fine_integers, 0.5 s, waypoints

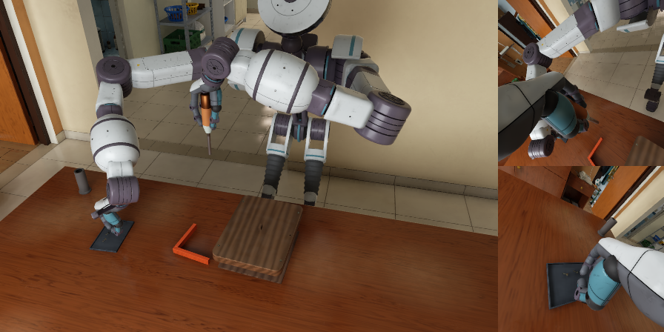R 701 -486 29, -1 1 -100, -49 -87 -1, 0, tips 24 43 133, 27 73 135, 9 54 93. L 517 -183 392, 7 2 -100, 55 83 5, 25, tips 21 -34 153, 33 -79 154, 8 -79 154. Base. Camera 1537 259 971, -79 -24 -56, -28 96 -2
70068,-48567,2853,-30310,7846,168,0,2388,4313,13309,2687,7287,13489,889,5407,9292,51736,-18281,39235,8950,29498,585,2476,2116,-3405,15256,3314,-7901,15417,830,-7942,15388,0,0,0

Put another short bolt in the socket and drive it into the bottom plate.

67016,-48830,2861,-30659,6679,41,0,2396,4322,13309,2685,7290,13484,885,5478,9229,51621,-18325,39386,8949,29487,597,983,2261,-5904,14459,3169,-6730,14998,902,-6890,14996,-4,1,-3
